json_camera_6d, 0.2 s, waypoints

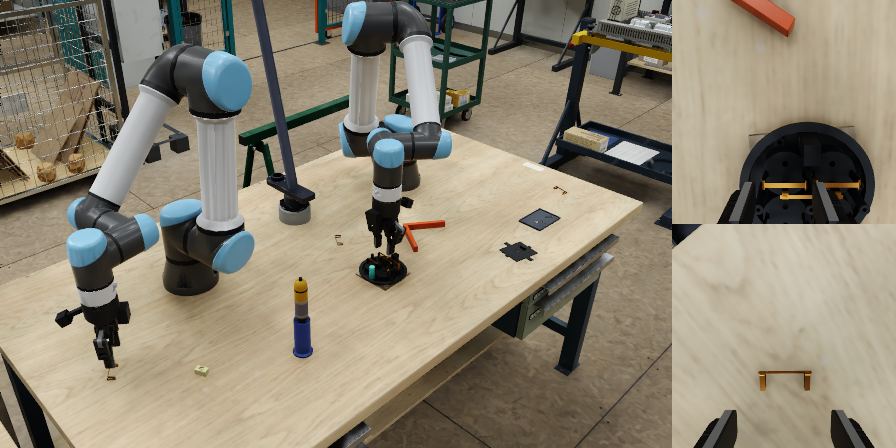R -496 279 1461, 1 85 52, -13 -52 85, 64. L 132 53 1807, -1 85 53, 66 40 -64, 41. Camera 1067, 0 -85 -52
{"right": {"position": [-0.496, 0.279, 1.461], "rotation": [-0.992, 0.072, -0.105, -0.127, -0.516, 0.847], "gripper": 0.064}, "left": {"position": [0.132, 0.053, 1.807], "rotation": [0.752, -0.343, 0.563, 0.659, 0.398, -0.638], "gripper": 0.041}}

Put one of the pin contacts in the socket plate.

{"right": {"position": [-0.496, 0.279, 1.461], "rotation": [-0.992, 0.072, -0.104, -0.126, -0.516, 0.847], "gripper": 0.065}, "left": {"position": [0.132, 0.047, 1.803], "rotation": [0.752, -0.344, 0.563, 0.660, 0.398, -0.637], "gripper": 0.041}}
